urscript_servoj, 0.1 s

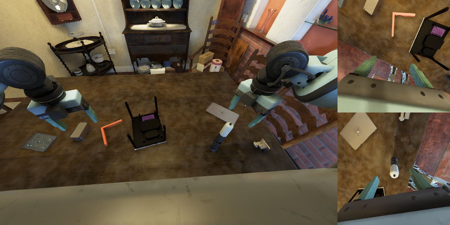R joints 100 64 -72 121 -87 101 125, 399 -301 292, 0 0 -100, -93 -38 0, 85. L joints 122 65 -97 121 98 -91 -107, 400 302 292, 0 0 -100, 29 -96 0, 92. Torso joints 472. Base. Camera 146 -5 627, 64 -4 -77, -6 -100 0
servoj([1.7528, 1.1094, -1.2598, 2.1120, -1.5169, 1.7668, 2.1793]) # right
rq_move(58) # right
servoj([2.1260, 1.1300, -1.7009, 2.1188, 1.7027, -1.5955, -1.8652]) # left
rq_move(41) # left
set_torso([0.472])
set_base([0.000, 0.000, 0.0000])

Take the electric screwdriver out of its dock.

sync()
